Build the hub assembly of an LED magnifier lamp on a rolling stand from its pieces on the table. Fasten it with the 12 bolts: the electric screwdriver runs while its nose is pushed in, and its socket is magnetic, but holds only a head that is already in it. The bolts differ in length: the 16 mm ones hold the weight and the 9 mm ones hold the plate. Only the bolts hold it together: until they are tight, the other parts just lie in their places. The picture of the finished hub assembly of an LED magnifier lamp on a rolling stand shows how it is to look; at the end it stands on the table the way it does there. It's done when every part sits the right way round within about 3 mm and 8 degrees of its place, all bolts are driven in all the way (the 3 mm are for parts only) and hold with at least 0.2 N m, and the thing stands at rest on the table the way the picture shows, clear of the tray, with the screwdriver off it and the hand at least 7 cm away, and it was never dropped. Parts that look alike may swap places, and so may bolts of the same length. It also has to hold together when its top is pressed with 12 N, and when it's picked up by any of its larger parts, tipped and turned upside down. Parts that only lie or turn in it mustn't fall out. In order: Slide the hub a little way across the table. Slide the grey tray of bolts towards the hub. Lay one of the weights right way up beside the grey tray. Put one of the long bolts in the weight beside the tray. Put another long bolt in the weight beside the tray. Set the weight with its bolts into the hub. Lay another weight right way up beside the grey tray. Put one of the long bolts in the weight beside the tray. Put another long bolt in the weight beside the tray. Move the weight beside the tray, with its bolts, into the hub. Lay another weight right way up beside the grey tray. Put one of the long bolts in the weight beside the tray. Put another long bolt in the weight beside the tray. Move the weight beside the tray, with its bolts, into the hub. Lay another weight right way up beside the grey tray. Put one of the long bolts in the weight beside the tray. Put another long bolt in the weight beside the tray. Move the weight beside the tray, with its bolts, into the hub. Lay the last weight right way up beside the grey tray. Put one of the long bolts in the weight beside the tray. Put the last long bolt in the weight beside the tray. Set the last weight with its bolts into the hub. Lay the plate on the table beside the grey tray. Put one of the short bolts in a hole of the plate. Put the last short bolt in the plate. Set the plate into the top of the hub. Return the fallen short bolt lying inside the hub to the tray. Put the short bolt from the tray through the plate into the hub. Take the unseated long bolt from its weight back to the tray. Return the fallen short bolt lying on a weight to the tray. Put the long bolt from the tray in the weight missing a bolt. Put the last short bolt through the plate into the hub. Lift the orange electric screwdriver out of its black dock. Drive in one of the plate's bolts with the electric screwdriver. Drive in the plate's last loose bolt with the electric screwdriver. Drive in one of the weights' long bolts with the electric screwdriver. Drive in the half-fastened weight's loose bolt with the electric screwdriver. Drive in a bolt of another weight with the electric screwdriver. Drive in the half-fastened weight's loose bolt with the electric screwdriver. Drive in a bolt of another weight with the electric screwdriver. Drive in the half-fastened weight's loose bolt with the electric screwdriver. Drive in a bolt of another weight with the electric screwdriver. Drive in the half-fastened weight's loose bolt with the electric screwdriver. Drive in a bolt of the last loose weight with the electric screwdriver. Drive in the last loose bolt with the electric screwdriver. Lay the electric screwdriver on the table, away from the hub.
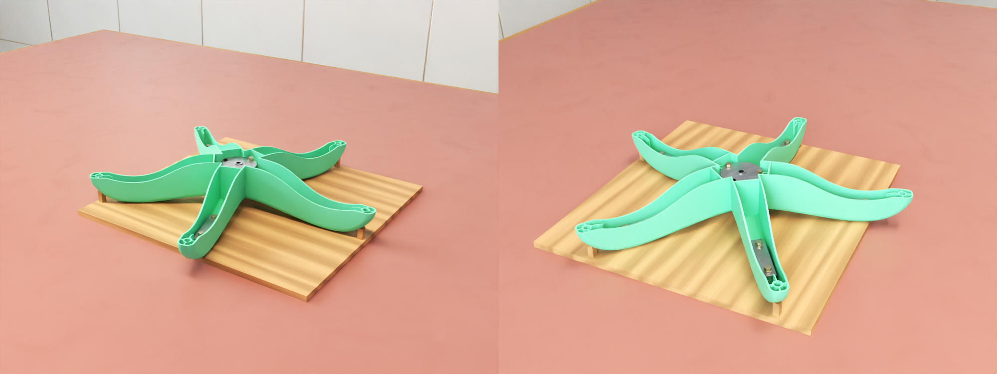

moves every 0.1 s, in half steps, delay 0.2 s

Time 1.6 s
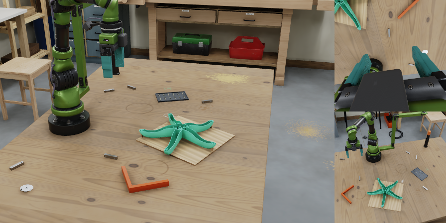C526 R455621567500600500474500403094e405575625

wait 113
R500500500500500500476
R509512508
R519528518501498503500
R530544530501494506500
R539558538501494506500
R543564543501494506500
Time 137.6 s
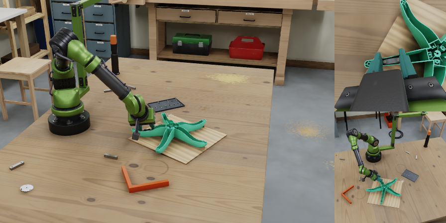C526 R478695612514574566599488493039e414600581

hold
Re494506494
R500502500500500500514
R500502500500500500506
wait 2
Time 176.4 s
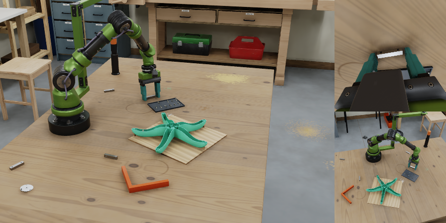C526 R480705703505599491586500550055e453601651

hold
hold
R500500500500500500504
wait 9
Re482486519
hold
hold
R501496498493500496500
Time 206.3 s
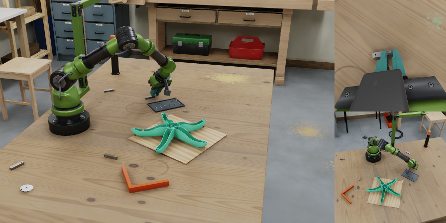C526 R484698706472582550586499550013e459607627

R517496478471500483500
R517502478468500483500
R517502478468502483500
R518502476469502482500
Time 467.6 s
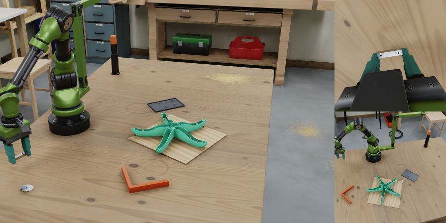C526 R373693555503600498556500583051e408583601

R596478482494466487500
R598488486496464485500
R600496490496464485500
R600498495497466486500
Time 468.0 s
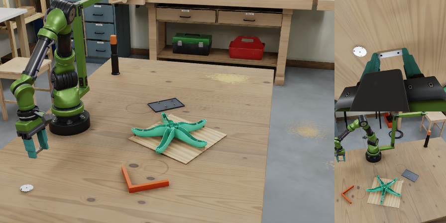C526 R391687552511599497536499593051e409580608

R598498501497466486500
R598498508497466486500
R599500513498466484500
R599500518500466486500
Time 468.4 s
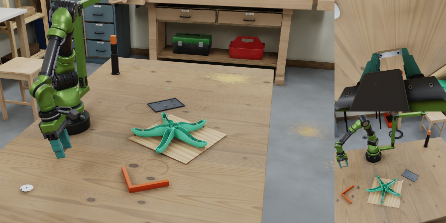C526 R413687551522598499510499599051e411580610

R596498526502466487500
R596498533502466487500
R594498539503466485500
R593498545504466486500
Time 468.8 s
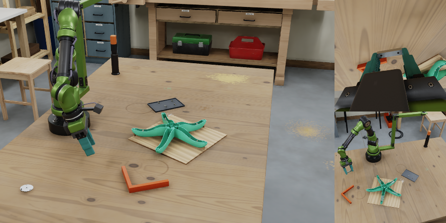C526 R438687557532594508480499598051e415580611

R588498552504466486500
R585498557504466486500
R580498563506466487500
R576498570508466488500
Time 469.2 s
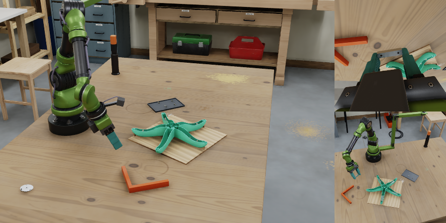C526 R455687567538591518458499591051e417581611

R573498575508466488500
R566498581508466488500
R561498584509466489500
R556498588511466491500
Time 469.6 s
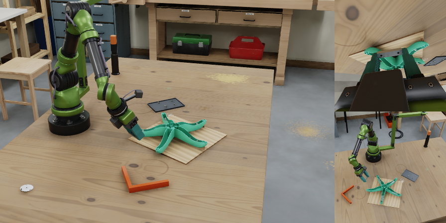C526 R472686583538586533436499577051e421582612

R551498592511466491500
R545496595511466491500
R537496599513466492500
R529498601512466493500
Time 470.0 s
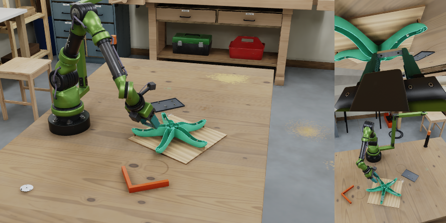C526 R484686603533580549418499557051e426584613

R524498600512466493500
R520496603513466494500
R514496605514468497500
R508498604512468496500
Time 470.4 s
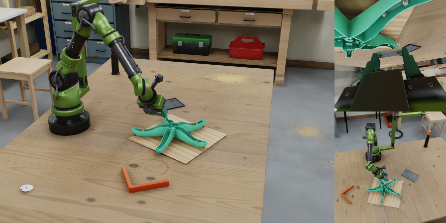C526 R490685628520573566405499530051e433586616

R503498603512468496500
R499496605513468499500
R492496605514468500500
R487496602514468500500
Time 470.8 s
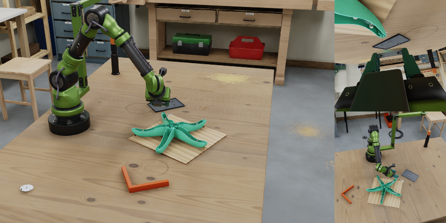C526 R491685649506567574400499509051e437588618

R484498603513468499500
R482500603512468501500
R479504599513468502500
R478510598513470502500
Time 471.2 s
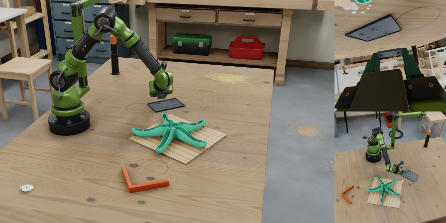C526 R488684675484558580402500481051e445593624

R476518597512472503500
R473530590511472502500
R471542579508476503500
R475550563508482503500
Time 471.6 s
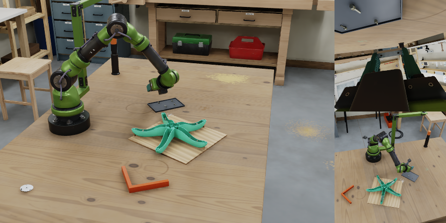C526 R482689696465550579409500459051e455601631

R486554536506490502500
R494548516502496501500
R498534506
R500520500
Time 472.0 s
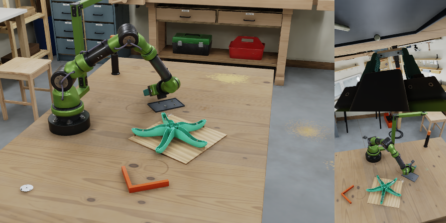C526 R478698705456547577413500450051e462610635

R501510498
R501502498500500500514
R500500500500500500511
hold
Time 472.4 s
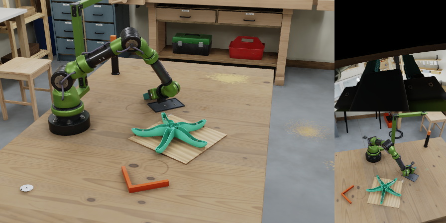C526 R478702705456547577413500450051e464614636

hold
hold
hold
hold
hold
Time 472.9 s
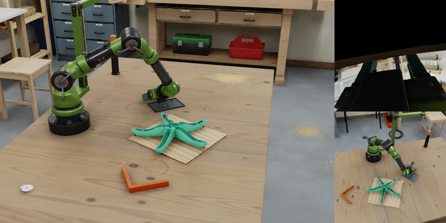C526 R478702705456547577413500450065e464614636

hold
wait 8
R500496500498500499508
R500484500495500497500
R499476502490500493500
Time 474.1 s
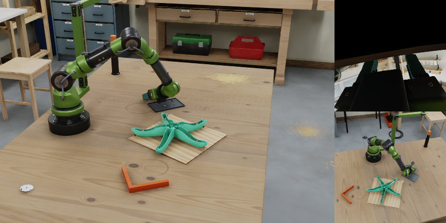C526 R478702705456547577413500450062e464614635

R497484501482500491500
R499494502476498486500
R499498502472498484500
R499498502471500483500
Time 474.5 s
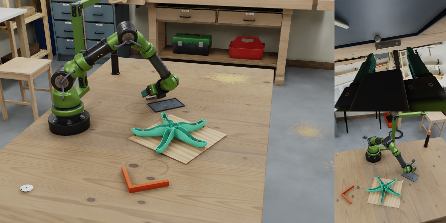C526 R478699705459555573413500451070e460607638

R499498502470500484500
R499496502470500484500
R500496500471500483500
R500496500471500483500
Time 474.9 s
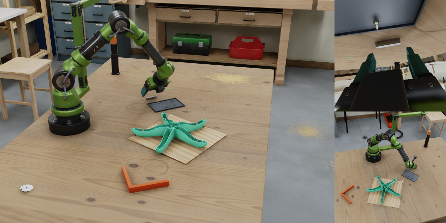C526 R478698706466574558414500450070e452598646

R500496500471500483500
R500496500471500483500
R500494500472500484500
R500494500476500486500
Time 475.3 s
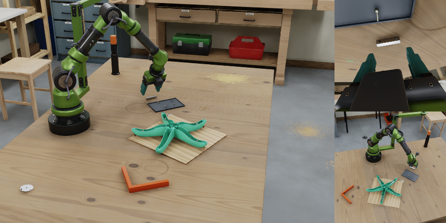C526 R478697706477589540413500450070e443592654

R500496500479500488500
R501496498482500491500
R501498498489500495500
R500500500
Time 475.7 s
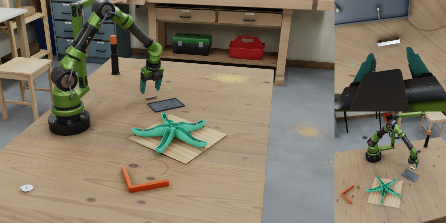C526 R478696706488597521413500450070e435590662

hold
hold
hold
hold
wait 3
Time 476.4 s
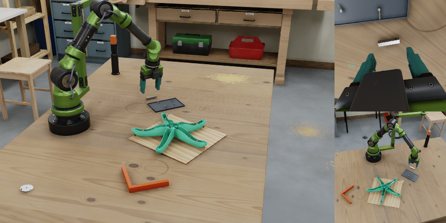C526 R478696705490598518413500450070e434590663

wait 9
R500500500500500500493
R501506498495500497500
R502518497488500492500
R501528498487500494500
R501536498491500496500
R501534498495502497500
R500526500
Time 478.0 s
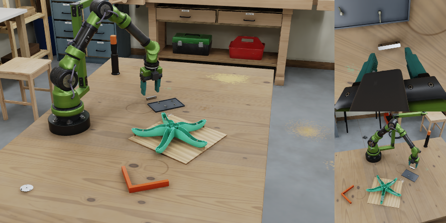C526 R478701705493599511413499450063e435592667

R500516500
R500506500500500500481
hold
hold
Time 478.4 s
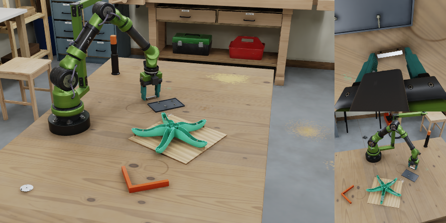C526 R479705705494599509413500451063e436594669

hold
hold
hold
hold
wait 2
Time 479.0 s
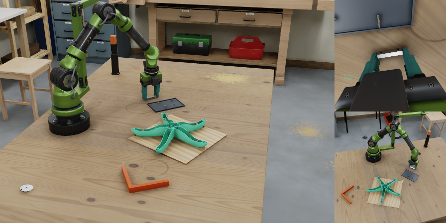C526 R479706705494599509413500451051e436594669

hold
R500500500500500500504
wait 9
R500498500502500501500
R499494502509500504500
R499490502518500509500
R500490500524500514500
R500492500529500517500
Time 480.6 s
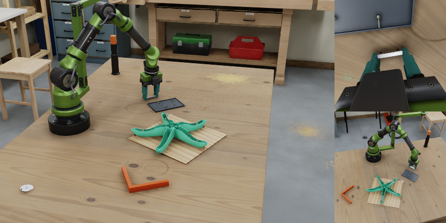C526 R478705705492599514413500451051e438593665

R500494500531500518500
R500494500532500517500
R500494500532500517500
R500496500531500518500
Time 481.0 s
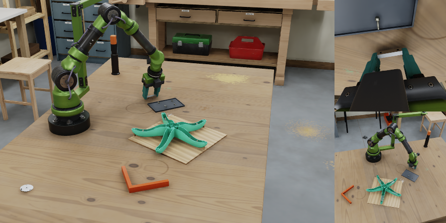C526 R478703705480592535413500451051e445595655

R500498500529500517500
R503498499530500516500
R501498498532500517500
R501498498529500517500
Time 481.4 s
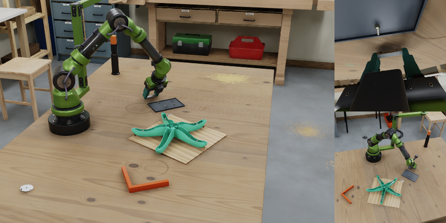C526 R478702705469578555413500450051e454600645

R501498498526500515500
R500498500523500513500
R501502498518500509500
R501504498513500506500
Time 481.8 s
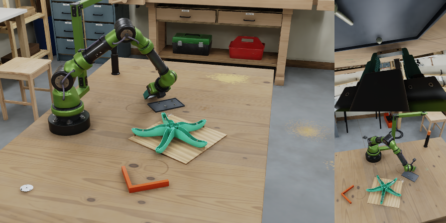C526 R478702705461562568413500450051e459606638

R500504500
R500502500502500501514
R500500500500500500511
hold
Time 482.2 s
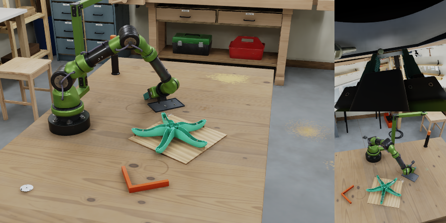C526 R479703705458553574413501451051e463611635

hold
hold
hold
hold
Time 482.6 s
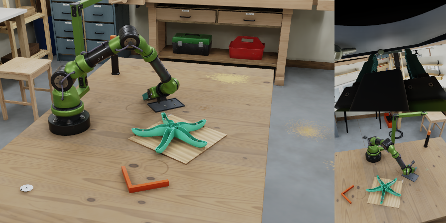C526 R479703705458553574413501451062e463611635

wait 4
Re498496511
R500492500498500499508
R500476500495500497500
R499468502491500496500
R499472502484500492500
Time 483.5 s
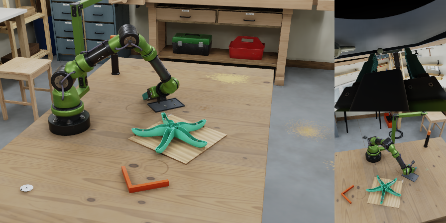C526 R479702705458553574413501451062e462610636

R500480500482500491500
R500484500484500492500
R499490502489500495500
R499494502
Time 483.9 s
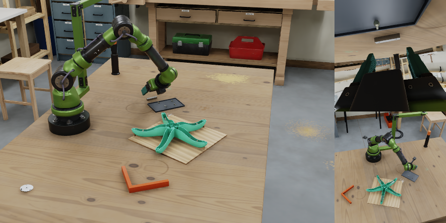C526 R479696705462563568413501451070e456602640

hold
hold
hold
hold
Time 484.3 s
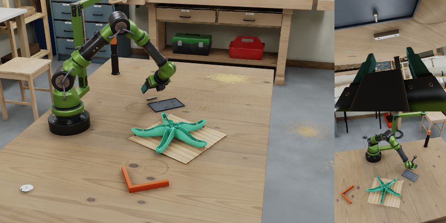C526 R478694705463567565413500451070e453599641

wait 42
R501500498500500500462
R509500487498504499500
R520498470497512498500
R530496455497518498500
R537496445495522497500
R533496450494520498500
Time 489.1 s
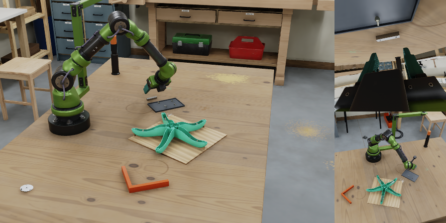C526 R481694702467568565411500454049e452598640

R526498462496516499500
R516498477
R506500492
R501500498500500500500
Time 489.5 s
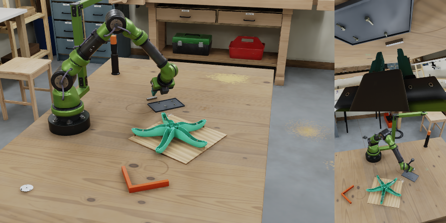C526 R488693692477570567405500468032e450596636

R500500500
hold
hold
hold
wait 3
